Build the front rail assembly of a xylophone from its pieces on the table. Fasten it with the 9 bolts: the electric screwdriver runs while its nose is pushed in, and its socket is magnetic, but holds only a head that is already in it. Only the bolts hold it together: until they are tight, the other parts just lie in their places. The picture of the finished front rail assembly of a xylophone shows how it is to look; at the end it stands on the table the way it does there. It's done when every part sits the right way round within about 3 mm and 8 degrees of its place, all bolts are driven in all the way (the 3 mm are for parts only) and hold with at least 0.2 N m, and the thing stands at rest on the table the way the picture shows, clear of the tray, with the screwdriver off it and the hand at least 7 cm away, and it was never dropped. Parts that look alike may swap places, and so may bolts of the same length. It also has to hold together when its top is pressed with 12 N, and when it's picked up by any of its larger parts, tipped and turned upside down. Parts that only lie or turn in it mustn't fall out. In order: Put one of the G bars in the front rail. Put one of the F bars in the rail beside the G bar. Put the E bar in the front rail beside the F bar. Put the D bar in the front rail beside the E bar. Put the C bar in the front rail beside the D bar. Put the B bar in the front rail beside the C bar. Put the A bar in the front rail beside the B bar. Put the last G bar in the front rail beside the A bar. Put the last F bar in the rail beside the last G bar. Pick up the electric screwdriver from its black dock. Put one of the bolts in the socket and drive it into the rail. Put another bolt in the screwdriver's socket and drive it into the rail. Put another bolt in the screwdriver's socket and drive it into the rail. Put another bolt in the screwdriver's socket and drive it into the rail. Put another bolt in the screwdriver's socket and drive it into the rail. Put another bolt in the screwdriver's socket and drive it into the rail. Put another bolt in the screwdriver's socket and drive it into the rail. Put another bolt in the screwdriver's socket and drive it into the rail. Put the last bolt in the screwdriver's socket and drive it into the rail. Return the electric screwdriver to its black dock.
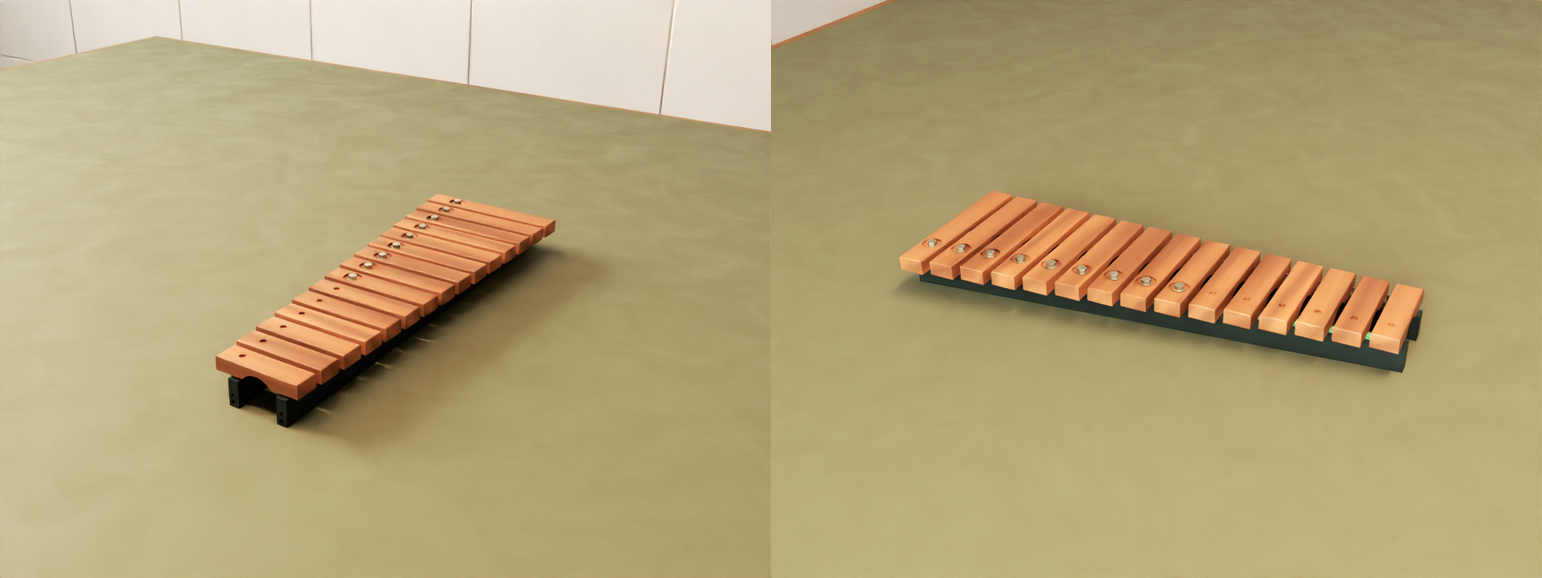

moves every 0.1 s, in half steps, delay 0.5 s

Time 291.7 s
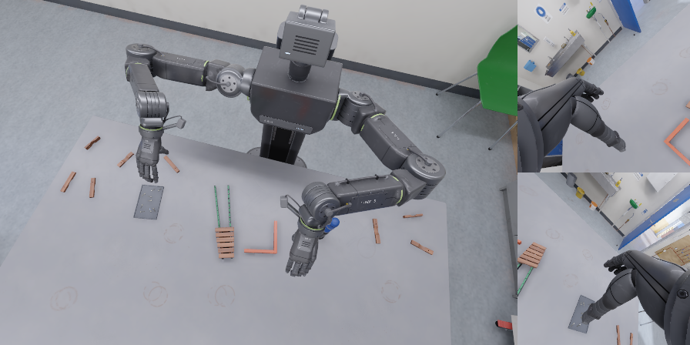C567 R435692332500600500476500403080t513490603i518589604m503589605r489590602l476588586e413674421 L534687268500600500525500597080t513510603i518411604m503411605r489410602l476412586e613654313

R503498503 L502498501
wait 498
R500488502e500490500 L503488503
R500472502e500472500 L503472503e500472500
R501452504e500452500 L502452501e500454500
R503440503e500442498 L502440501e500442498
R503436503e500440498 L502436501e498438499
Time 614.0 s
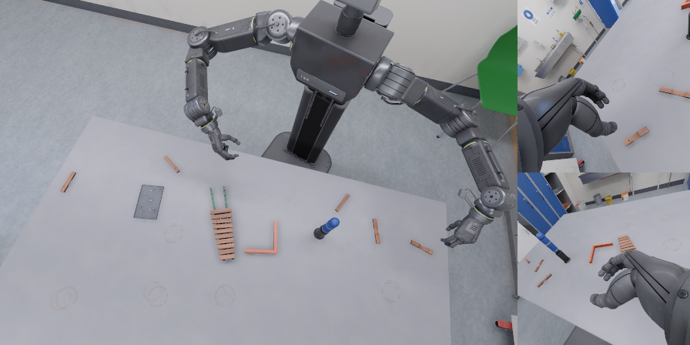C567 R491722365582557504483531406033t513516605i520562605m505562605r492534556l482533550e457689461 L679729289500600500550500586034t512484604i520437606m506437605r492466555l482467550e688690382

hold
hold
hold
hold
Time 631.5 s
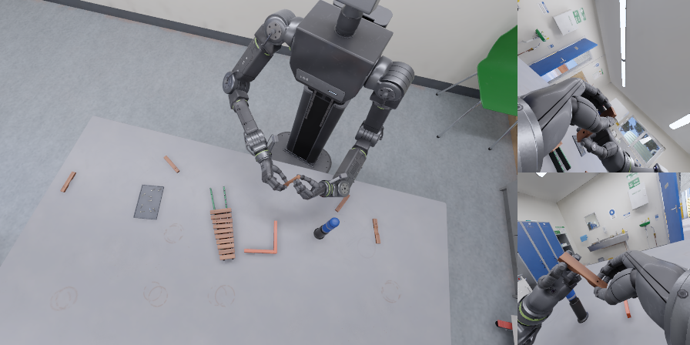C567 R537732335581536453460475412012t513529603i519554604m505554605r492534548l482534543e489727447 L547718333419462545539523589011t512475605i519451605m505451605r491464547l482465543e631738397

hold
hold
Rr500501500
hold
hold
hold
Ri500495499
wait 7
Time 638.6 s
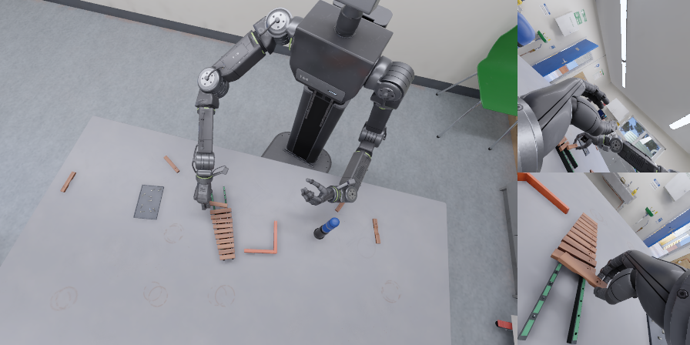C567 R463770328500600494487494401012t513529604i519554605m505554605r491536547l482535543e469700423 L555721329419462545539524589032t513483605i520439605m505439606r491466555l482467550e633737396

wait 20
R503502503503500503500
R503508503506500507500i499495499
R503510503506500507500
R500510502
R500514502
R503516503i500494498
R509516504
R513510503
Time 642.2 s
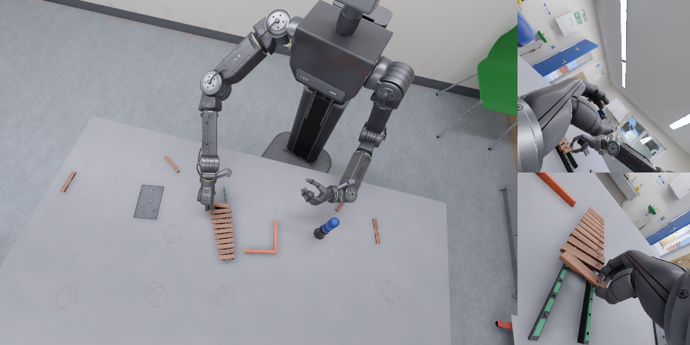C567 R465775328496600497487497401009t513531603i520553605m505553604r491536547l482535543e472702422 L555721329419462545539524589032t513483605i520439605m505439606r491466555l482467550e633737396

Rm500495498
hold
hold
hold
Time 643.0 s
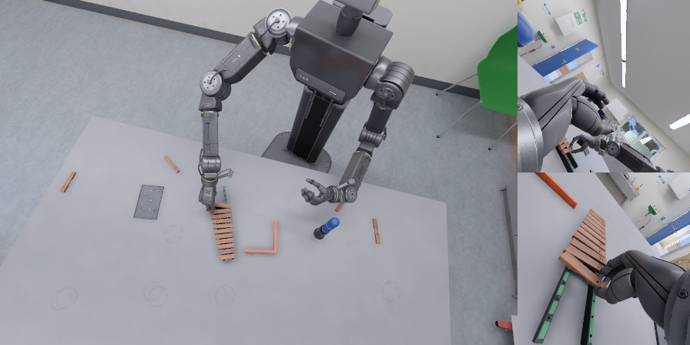C567 R466775328496600497487497401009t513530603i520552605m505552604r491536547l482535543e471701421 L555721329419462545539523589032t513483605i520439605m505439606r491466555l482467550e633737396

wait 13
Rt502511496
hold
hold
R499492502500500502500
R493484504503502505500t501511496
R486478503504502509500
R486478503502502510500
R488486503502500508500
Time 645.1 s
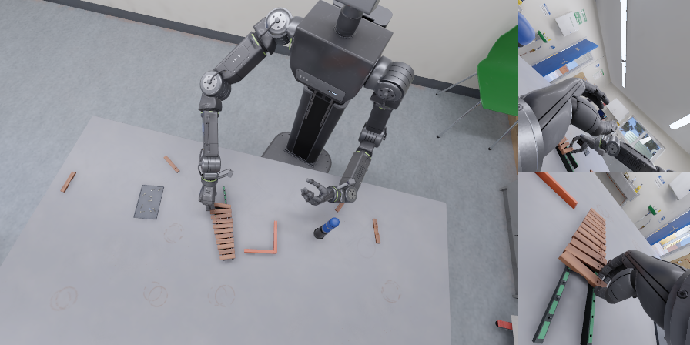C567 R466775328496600497487497401009t514530603i520552605m505552604r491536547l482535543e471701421 L555721329419462545539523589032t513483605i520439605m505439606r491466555l482467550e633737396

R495498503
R499508502
R500516502
R504516501
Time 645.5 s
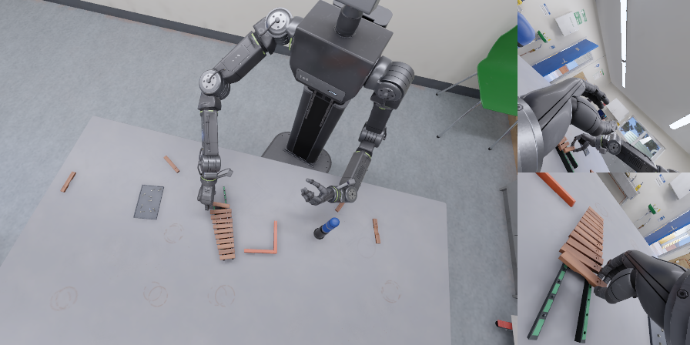C567 R464772328493600499486498401009t514530603i520552605m505552604r491536547l482535543e471701421 L555721329419462545539524589032t513483605i520439605m505439606r491466555l482467550e633737396

R511512501
R516506500
R520502499
R518500499
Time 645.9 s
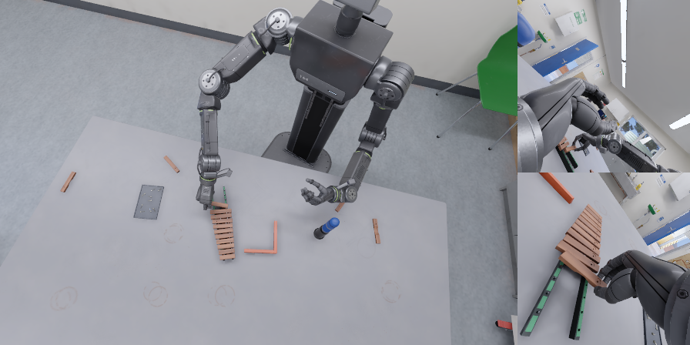C567 R463772329490600499487498401009t514530603i520552605m505552604r491536547l482535543e470700421 L555721329419462545539523589032t513483605i520439605m505439606r491466555l482467550e633737396

hold
hold
hold
Ri498494498
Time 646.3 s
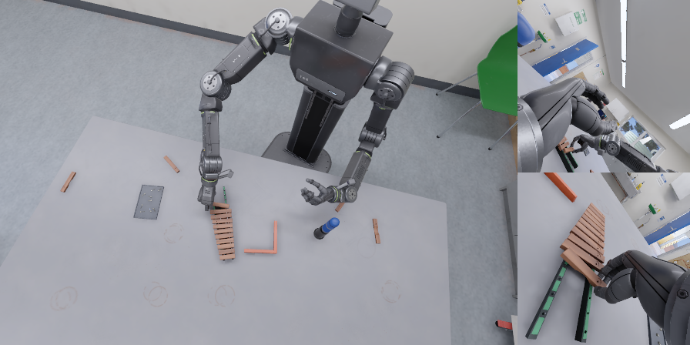C567 R465774328491600500487498401009t514530603i520552605m505552604r491536547l482535543e472701421 L555721329419462545539524589032t513483605i520439605m505439606r491466555l482467550e633737396

hold
hold
hold
hold
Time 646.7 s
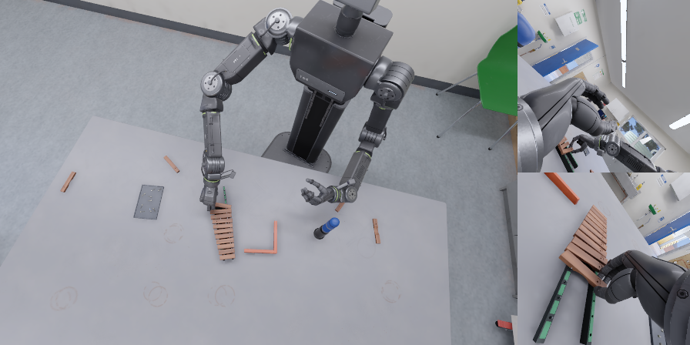C567 R466775328490600500487498401009t514530603i520552605m505552604r491536547l482535543e472702421 L555721329419462545539523589032t513483605i520439605m505439606r491466555l482467550e633737396

hold
hold
Rt500511496
hold
hold
hold
Ri500495498
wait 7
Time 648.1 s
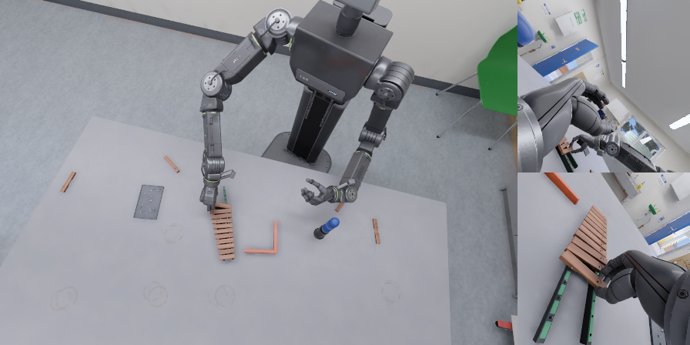C567 R466775328490600500487498401009t513531603i519552604m505552604r491536547l482535543e472702421 L555721329419462545539524589032t513483605i520439605m505439606r491466555l482467550e633737396

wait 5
Ri499495499
hold
Rt501509497i500496499m500496499
Rt500503499i500498499m500499499
Rt500499500i500500499m500501500
Ri500501500
Rt500498500i500502500m500502500
Rt500498500i500503500m500502500
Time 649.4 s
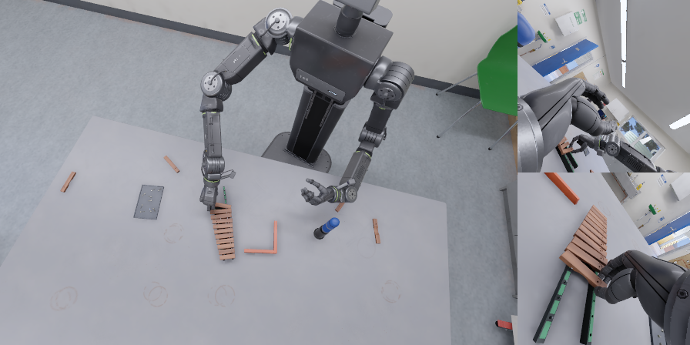C567 R466775328490600500487498401009t513531603i519552605m505552605r491536547l482535543e472702421 L555721329419462545539523589032t513483605i520439605m505439606r491466555l482467550e633737396

Ri500502500
Rt500497500i500501500r500500501l500500501
Rt500497500r500499504l500499503
R500498502t500496501i500500501m500501501l500499504
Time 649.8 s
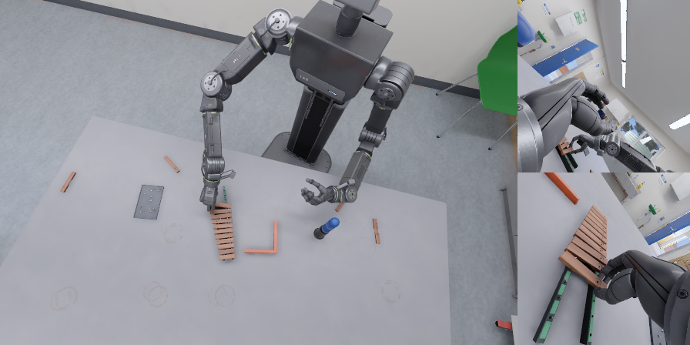C567 R466775328490600500487498401012t513529604i519553605m505554605r491536547l482535543e472702421 L555721329419462545539523589032t513483605i520439605m505439606r491466555l482467550e633737396

R499498502r500499504l500499504
R493498504i500501501r500499504l500499504
R489498505500502500500t500499500r500499504l500499503
R489496505499512496500t500499500l500499503
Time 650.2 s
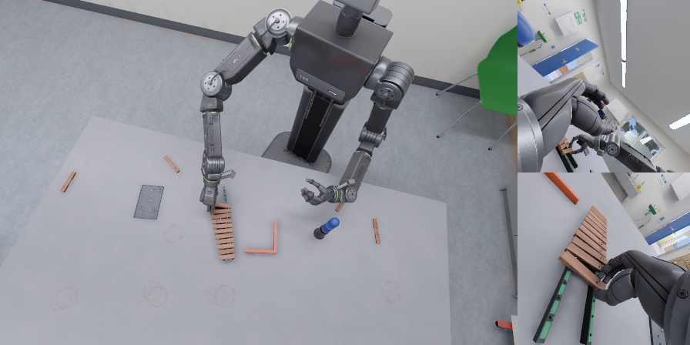C567 R466775328490600500487498401016t513526604i519556605m505555605r491536547l482535543e472702421 L555721329419462545539523589032t513483605i520439605m505439606r491466555l482467550e633737396

R491496504500526494500r500499502
R493498504500538492500
R495500503499542490500
R494500501499544490500
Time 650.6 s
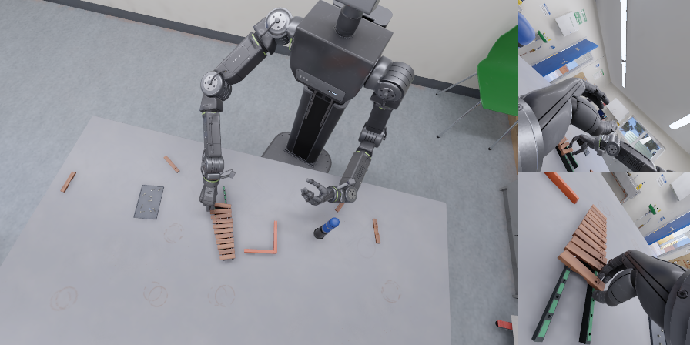C567 R466775328490600500487498401021t513523604i519556606m505556606r491535553l482533548e472702421 L555721329419462545539523589032t513483605i520439605m505439606r491466555l482467550e633737396

R494500501499542490500
R497500497500530494500
R498498490
R498496486
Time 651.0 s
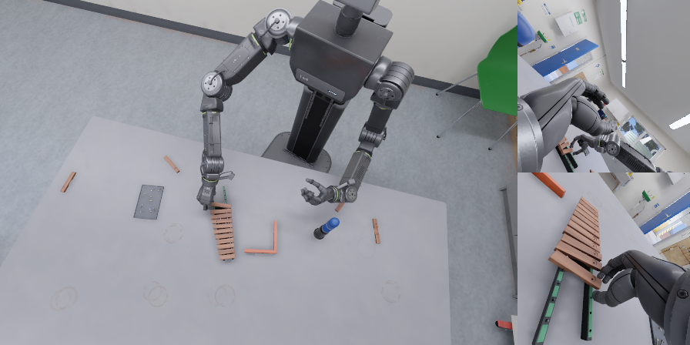C567 R464774329494600501471499404021t512522604i519556606m505556606r492534555l482532550e472703421 L555721329419462545539524589032t513483605i520439605m505439606r491466555l482467550e633737396

R499496482
R499498482
R500498484
R499498488
